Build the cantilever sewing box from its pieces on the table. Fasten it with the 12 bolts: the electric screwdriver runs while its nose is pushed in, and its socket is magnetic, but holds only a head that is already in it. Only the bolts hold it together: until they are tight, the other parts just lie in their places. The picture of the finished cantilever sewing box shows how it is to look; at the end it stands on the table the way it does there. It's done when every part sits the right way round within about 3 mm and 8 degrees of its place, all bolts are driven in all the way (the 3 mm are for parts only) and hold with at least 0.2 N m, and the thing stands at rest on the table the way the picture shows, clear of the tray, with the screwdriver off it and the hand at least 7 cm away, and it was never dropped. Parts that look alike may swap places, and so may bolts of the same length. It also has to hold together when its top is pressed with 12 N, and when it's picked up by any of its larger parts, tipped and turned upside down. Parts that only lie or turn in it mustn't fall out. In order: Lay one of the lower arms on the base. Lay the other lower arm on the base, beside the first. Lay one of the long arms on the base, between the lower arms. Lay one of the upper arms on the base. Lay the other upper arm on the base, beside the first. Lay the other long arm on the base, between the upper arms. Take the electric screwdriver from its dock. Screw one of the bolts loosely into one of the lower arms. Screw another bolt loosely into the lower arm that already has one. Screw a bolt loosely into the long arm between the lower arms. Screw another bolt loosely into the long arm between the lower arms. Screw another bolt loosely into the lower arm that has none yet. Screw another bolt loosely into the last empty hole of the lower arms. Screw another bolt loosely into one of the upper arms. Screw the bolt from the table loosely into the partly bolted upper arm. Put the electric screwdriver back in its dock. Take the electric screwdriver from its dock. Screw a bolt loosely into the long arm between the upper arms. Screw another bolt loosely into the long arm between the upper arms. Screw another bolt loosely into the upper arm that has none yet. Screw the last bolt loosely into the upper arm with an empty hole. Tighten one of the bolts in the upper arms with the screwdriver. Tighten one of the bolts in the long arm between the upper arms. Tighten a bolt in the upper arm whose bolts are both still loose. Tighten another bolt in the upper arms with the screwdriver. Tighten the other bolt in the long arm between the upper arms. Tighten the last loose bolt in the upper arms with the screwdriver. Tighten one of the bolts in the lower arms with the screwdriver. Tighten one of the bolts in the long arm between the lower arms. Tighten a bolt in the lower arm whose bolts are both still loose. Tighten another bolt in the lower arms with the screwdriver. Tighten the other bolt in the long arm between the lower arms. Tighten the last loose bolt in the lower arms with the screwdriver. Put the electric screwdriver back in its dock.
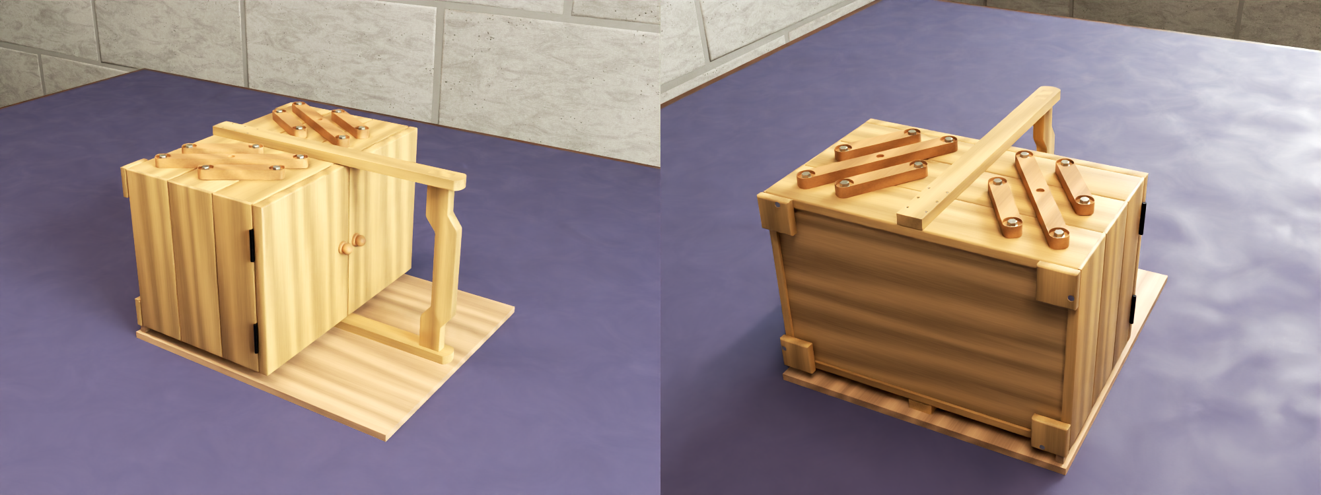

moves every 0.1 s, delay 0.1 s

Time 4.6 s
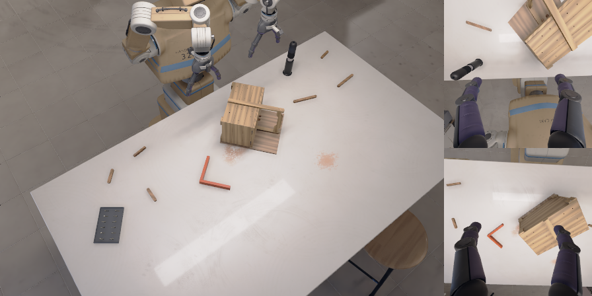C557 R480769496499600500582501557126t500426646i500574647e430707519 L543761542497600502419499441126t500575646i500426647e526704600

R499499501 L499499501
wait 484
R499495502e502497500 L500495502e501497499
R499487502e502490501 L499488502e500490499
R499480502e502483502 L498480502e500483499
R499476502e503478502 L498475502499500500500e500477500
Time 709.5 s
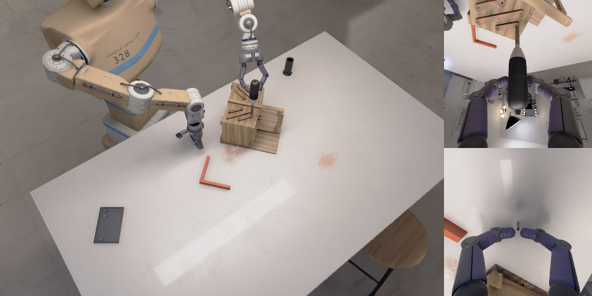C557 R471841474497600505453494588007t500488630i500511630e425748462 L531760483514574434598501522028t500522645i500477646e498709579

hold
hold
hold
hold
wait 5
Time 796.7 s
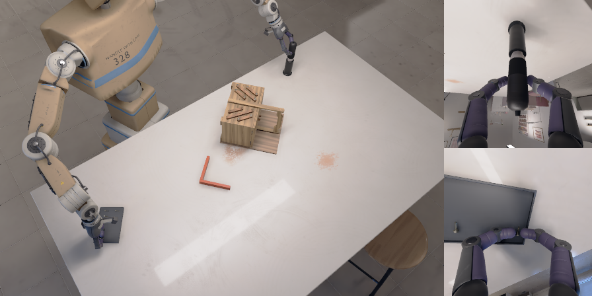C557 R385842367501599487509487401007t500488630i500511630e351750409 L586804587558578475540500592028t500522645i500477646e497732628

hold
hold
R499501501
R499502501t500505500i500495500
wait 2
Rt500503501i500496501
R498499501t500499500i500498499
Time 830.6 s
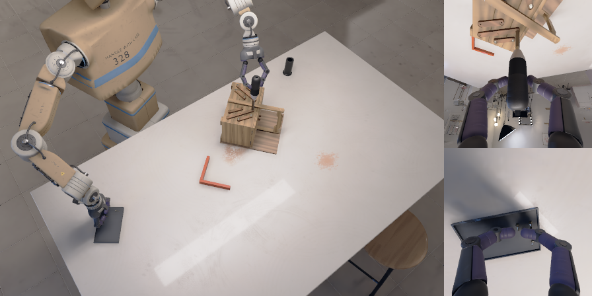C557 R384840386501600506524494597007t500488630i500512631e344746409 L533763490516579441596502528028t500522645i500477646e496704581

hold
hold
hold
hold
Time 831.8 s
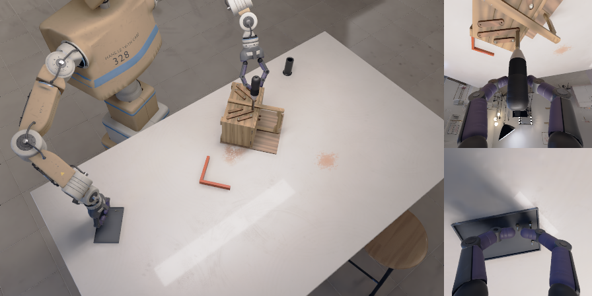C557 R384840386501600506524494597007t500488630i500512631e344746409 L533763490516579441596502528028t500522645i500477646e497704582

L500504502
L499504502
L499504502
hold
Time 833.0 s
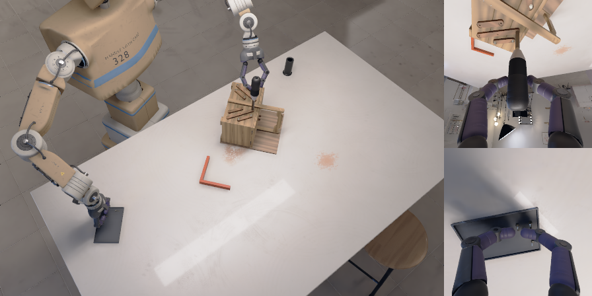C557 R384840386501600506524494597007t500488630i500512631e344746409 L533764490516579441596502528028t500522645i500477646e497705582

L499498502
L499498502
L499496502
L499494502
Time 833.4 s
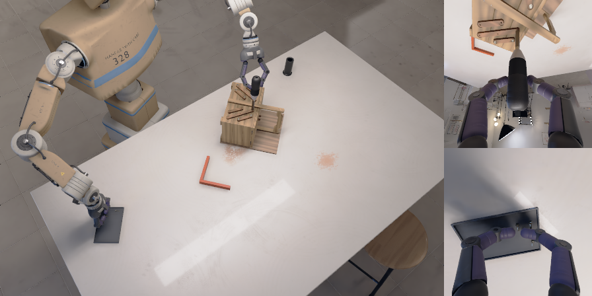C557 R384840386501600506524494597007t500488630i500512631e344746409 L533763490516579441596502528028t500522645i500477646e496704581

L499492501
L499489502
L499489503
L499490502
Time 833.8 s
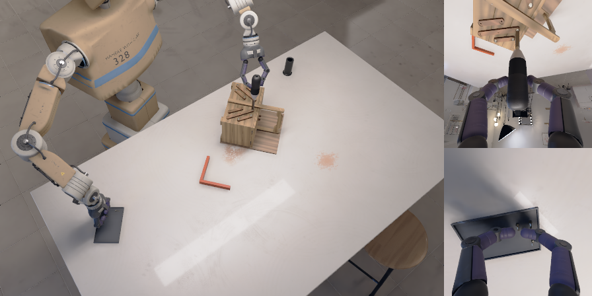C557 R384840386501600506524494597007t500488630i500512631e344746409 L533760490516579441596502528028t500522645i500477646e496702581

L499492502
hold
L499497502
hold
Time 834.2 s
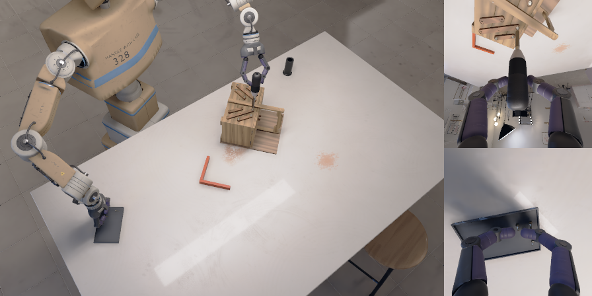C557 R384840386501600506524494597007t500488630i500512631e344746409 L533758490516579441596502528028t500522645i500477646e495702581

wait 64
R499499502
R499501502500501500500
R499503501
R500503501
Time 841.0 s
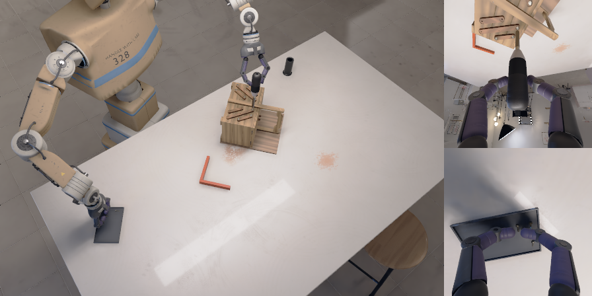C557 R384841386501600506525494597007t500488630i500512631e344746409 L533758490516579441596502528028t500522645i500477646e495702581

R500502502500500499500
R499502502
R499502501
R500502501
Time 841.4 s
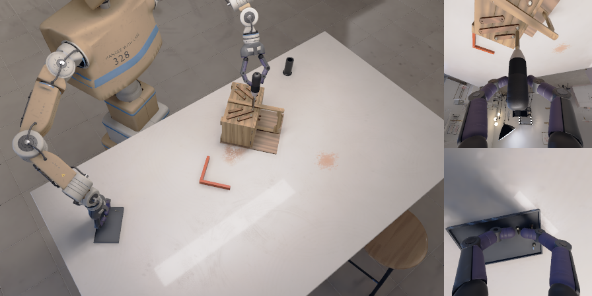C557 R384843386502600506525493597007t500488630i500512631e344747410 L533758490516579441596502528028t500522645i500477646e495702581

R500502501
R500497502
Rt500499502
hold
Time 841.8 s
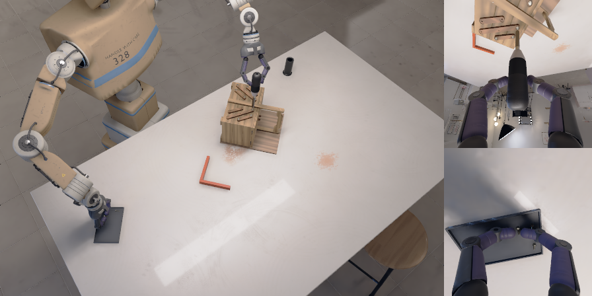C557 R384843386502600506525494597007t500488630i500512631e344747410 L533758490516579441596502528028t500522645i500477646e495702581

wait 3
R499499501
R499501501
R499503502
hold
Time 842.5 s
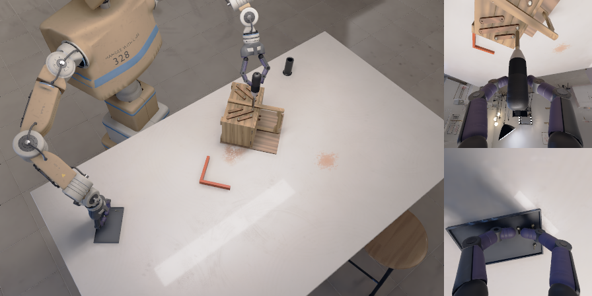C557 R384843386502600506525494597007t500488629i500512631e344747410 L533758490516579441596502528028t500522645i500477646e495702581

hold
Rt500503501i500495500
hold
hold
Rt500502502i500496501
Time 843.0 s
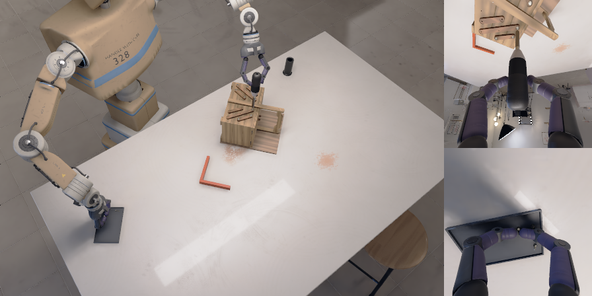C557 R384843386502600506525494597001t500491628i500509630e344747410 L533758490516579441596502528028t500522645i500477646e495702581

Rt500502502i500496501
Rt500499501i500498499
R499500502t500500499i500496497
R499495502
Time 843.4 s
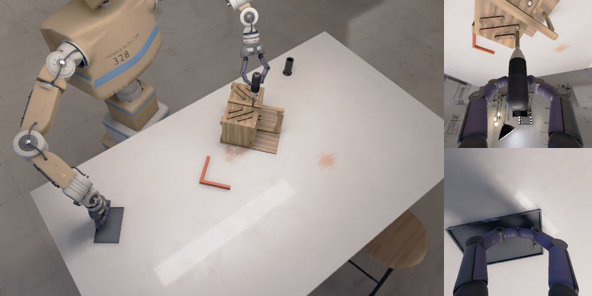C557 R384843386502600506525494597000t500493629i500507631e344747410 L533758490516579441596502528028t500522645i500477646e495702581

R499490501t500502500i500495498
R499486501t500503499
R500488502t500504499i500495498
R500493502t500504498i500494497
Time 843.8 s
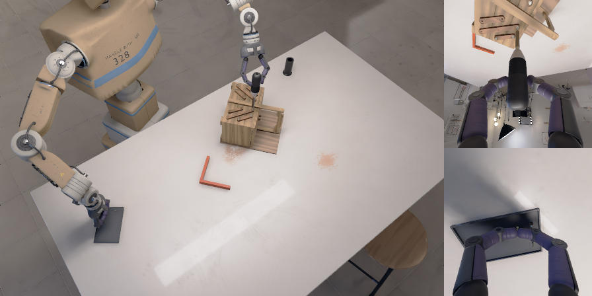C557 R384840386502600506525494597000t500492629i500506630e343746409 L533758490516579441596502528028t500522645i500477646e495702581

Rt500505497i500493496
Ri500492495
Rt500506496i500491494
hold
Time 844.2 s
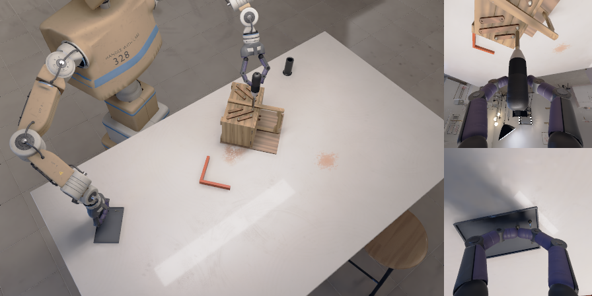C557 R384839386502600506525494597000t500492629i500506630e343745409 L533758490516579441596502528028t500522645i500477646e495702581

hold
hold
Rt500504497i500493496
Rt500502498i500496498
hold
Rt500503498
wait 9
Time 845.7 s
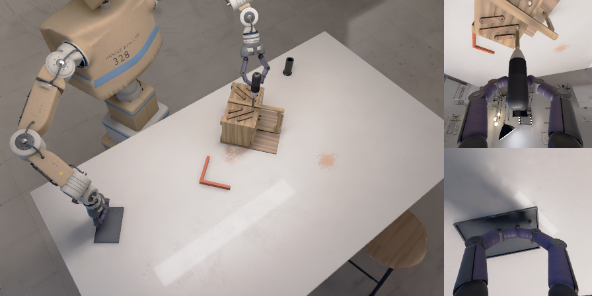C557 R384839386502600506525494597000t500493629i500505630e343745409 L533758490516579441596502528028t500522645i500477646e495702581

hold
R499497501i500497499 L499497502
R499491501 L499495502
R502484504500502499500 L498492502
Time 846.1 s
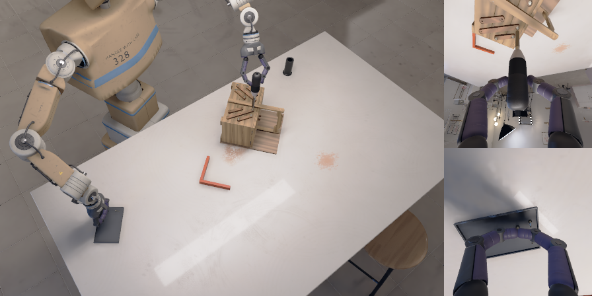C557 R384837386502600506525494597000t500493629i500505630e342745409 L533758490516579441596502528028t500522645i500477646e495701581

R507478512502508496500 L494489502
R514475522506514493500i500497499 L490486502
R522477533509522489500 L483485502
R527480540512527486500t500503498 L476486501
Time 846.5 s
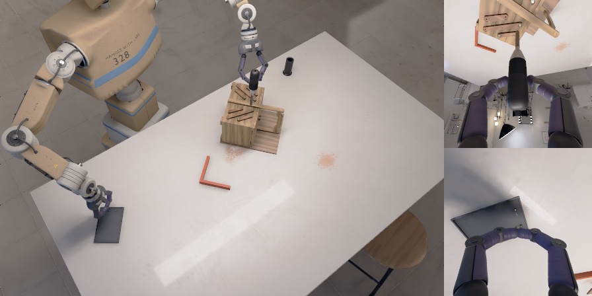C557 R389829392511599510539486591000t500493629i500505630e338742410 L530754490516579441596502528028t500522645i500477646e494699581

R528482541515528486500 L471486500
R528482540517527487500 L469485501500499500500
R529483541520527487500 L468485501
R528485541521526488500 L468486502
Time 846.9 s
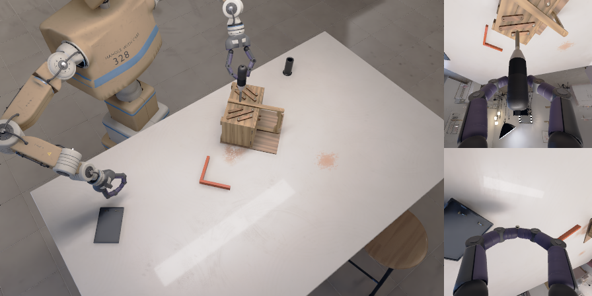C557 R402822410537591521567459562000t500493629i500505630e330737412 L518748490517579441596501529028t500522645i500477646e493695584

R528485541523525488500 L467487502
R528484540524524489500 L468488502
R528485540525522490500 L469490502
R529485541527521490500 L468491502500500500500e493490498
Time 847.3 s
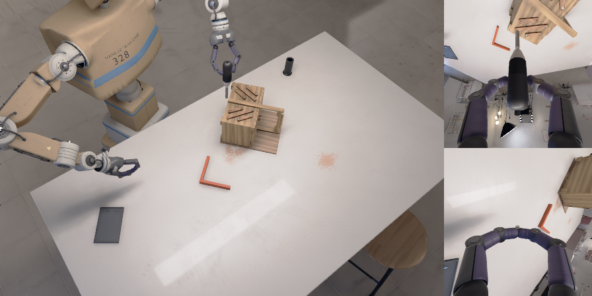C557 R417816431563571532572432510000t500493629i500505630e326736413 L502743490517579442596501529028t500522645i500477646e491691585

R529484540528519491500 L468492501
R530483541529518491500t500503498 L467493500
R530483543531516492500 L466495500
R529484543531514492500 L467496501500499500500
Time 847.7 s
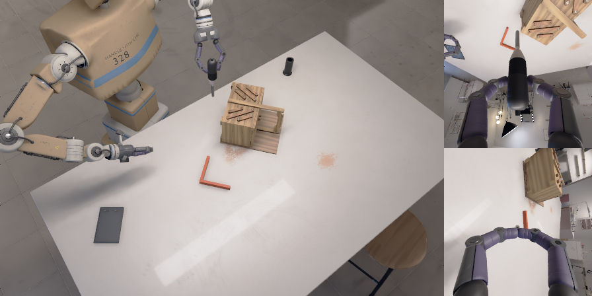C557 R431808450580546539560430461000t500493629i500505630e328745414 L487741490518579442595501530028t500522645i500477646e487687583

R529485543532512493500e517539506 L467497502
R529486545533511493500 L465499502
R530486544533509493500 L466500502
R530486543533506494500 L468501502
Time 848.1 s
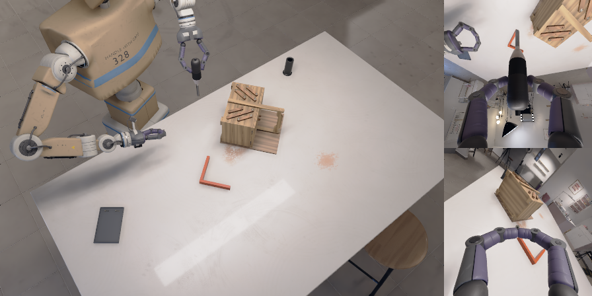C557 R443802466589521541546449427000t500493629i500505630e334758416 L475741490519579442595500531028t500522645i500477646e485684580

R530485544534504494500 L471502502
R529485542533502494500e528547532 L477505501e492495490
R527486539530500494500 L486509501
R523488532525499495500 L494510502
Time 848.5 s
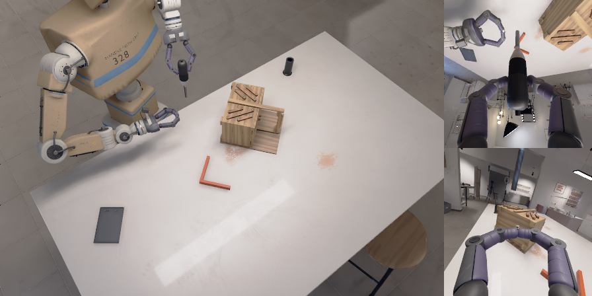C557 R456795484591491540539487409000t500493629i500505630e345779428 L464743490519579442595500531028t500522645i500477646e480681575

R516492523518499496500 L498508502
R509495514510499498500 L499504501
R503497506504500499500t500503498 L499501501
R500499502501500500500
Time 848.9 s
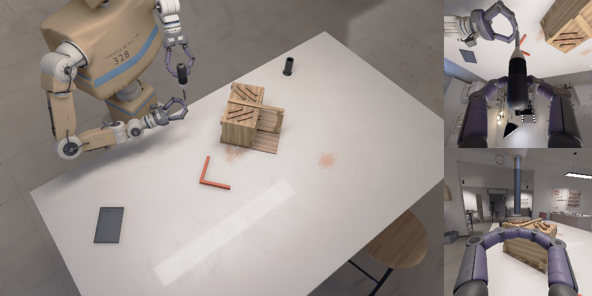C557 R463791493590477538540507409000t500494629i500505630e353790439 L463747490518579442595501531028t500522645i500477646e481683573

L499498502499499500500
hold
L499498502500500500500
hold
hold
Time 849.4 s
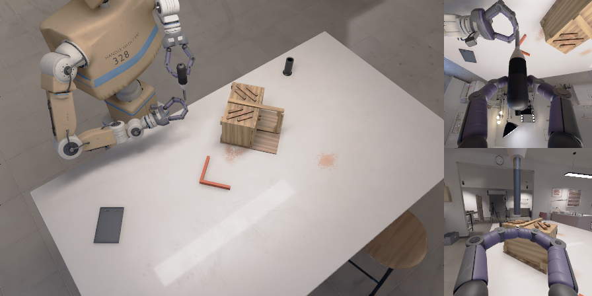C557 R463791493590477538541507409000t500494629i500505630e353790439 L463747490519579442595501531028t500522645i500477646e481683573

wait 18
Ri500497500
hold
hold
Ri500498499
Rt500504497
hold
hold
hold
hold
hold
hold
hold
hold
L499499501
L499501501
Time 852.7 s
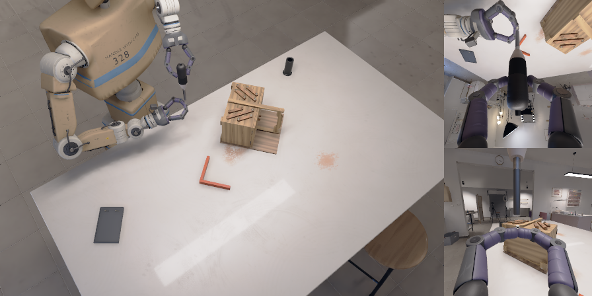C557 R463791493590477538541507409000t500494629i500505630e353790439 L463747490519579442595501531028t500522645i500477646e481683573

L499503501
L499503501
L499503502
L499503502
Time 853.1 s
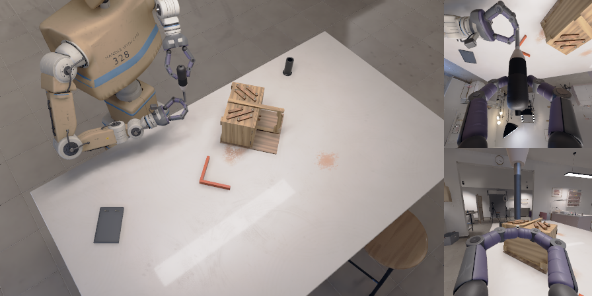C557 R463791493590477538541507409000t500494629i500505630e353790439 L463749490519579442595501531028t500522645i500477646e481684572

R500498501 L499502501
L499502501
R499498501 L500501502
L500500502
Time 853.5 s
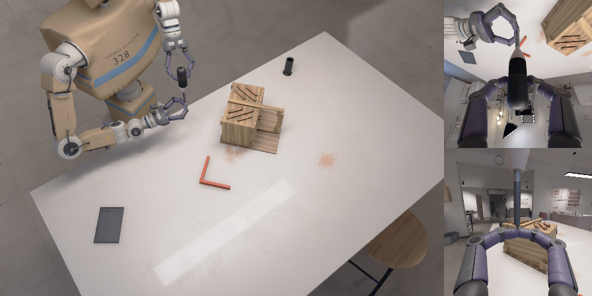C557 R463791492590477538541507409000t500494629i500505630e353790439 L463751490519579442595501531028t500522645i500477646e481685572

L499499502
L499500502
hold
L499499501
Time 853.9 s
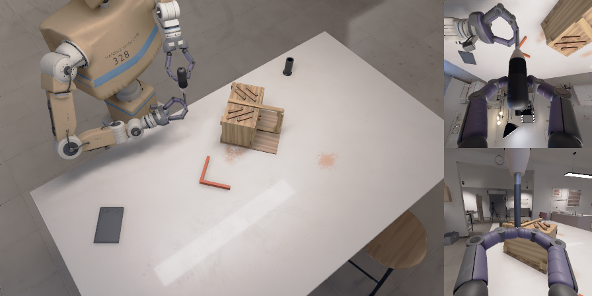C557 R463791492590478538541507409000t500494629i500505630e353790439 L463752490519579442595501531028t500522645i500477646e482685572

hold
L498499501
hold
hold
hold
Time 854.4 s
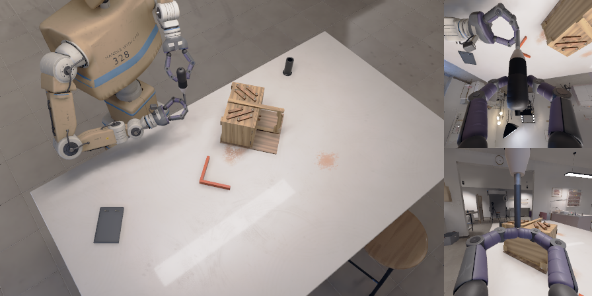C557 R463791492590477538541507409000t500494629i500505630e353790439 L462752490519579442595501531028t500522645i500477646e482685571

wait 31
Rt500503498
Rt500501499i500499500
Rt500499500i500501500
Rt500497500i500503500
Rt500495500i500505500
Rt500492501i500509500
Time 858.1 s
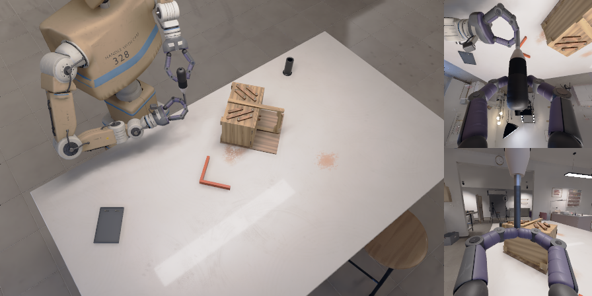C557 R463791492590477538541507409000t500492629i500506630e353790439 L462752490519579442595501531028t500522645i500477646e482685571

Rt500491501
Rt500492500i500505500
Rt500499500
Rt500502500
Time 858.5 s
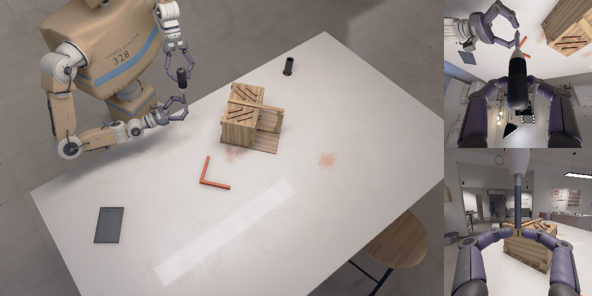C557 R463791492590477538541507409015t500482630i500514630e353790439 L462752490519579442595501531028t500522645i500477646e482685571

R499500501
R495501499t500502500 L501498501
R490502496t500503500i500498500 L503498501
R483504486499500503500t500502499i500497499 L504498501
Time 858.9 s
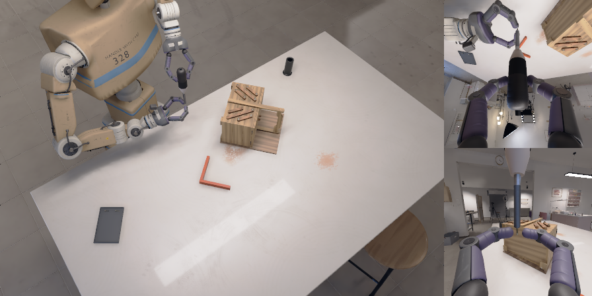C557 R462792492590477538541507409013t500485630i500514630e352789439 L463752490519579442595501531028t500522645i500477646e482685571

R477507476497499507500t500503498i500494497 L505498501
R476510466495498513500t500505497i500491495 L507498500
R478513458493497517500t500506497i500491495 L510498499
R482514454492497519500t500499502i500503503 L514498499
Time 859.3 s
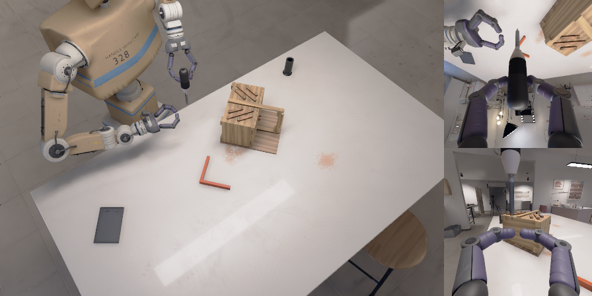C557 R452796479591493541541508409001t500490628i500507627e340776426 L466752489518579442595501531028t500522645i500477646e484687572

R484513452492497520500i500506504 L517498499499501500500
R484513451492497520500 L519498499
R484513453492497520500 L521498499
R483513454491497520500 L521498499
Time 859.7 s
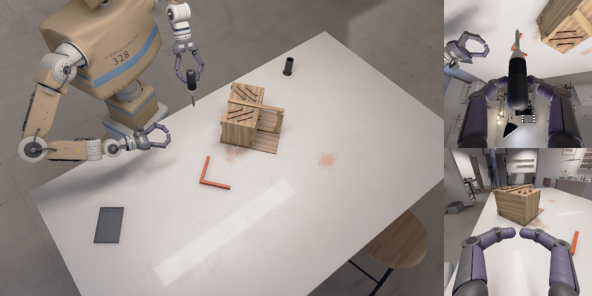C557 R445803460588521543542510410006t500488630i500511630e335761417 L473752488518579441595501530028t500522645i500477646e486689575

R481513453491497520500 L522498498500501500500
R478513455492498521500 L522499498
R474512457491498521500 L523498497
R470512461491498521500 L523498497
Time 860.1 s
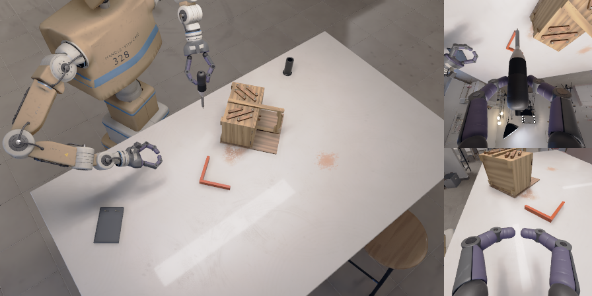C557 R436810440575551542542513410007t500488630i500512630e333748413 L482753486517579441596501529028t500522645i500477646e489692577

R467513465491498521500 L521498498
R464513468491497521500 L521498498499501500500
R462513472491497521500 L521497498
R461512474491498521500 L521498498
